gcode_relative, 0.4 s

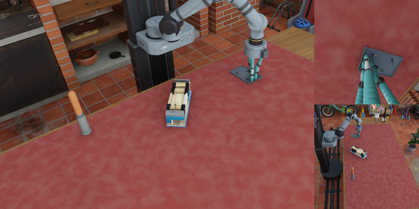R 516 281 15, 1 0 -100, -47 -88 0, 12. Base. Camera 1436 -639 906, -72 29 -63, 46 88 -13

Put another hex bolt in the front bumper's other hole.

G91 G1 X3.7 Y0.6 Z1.5 A0.0 B0.0 C0.0 S20.5
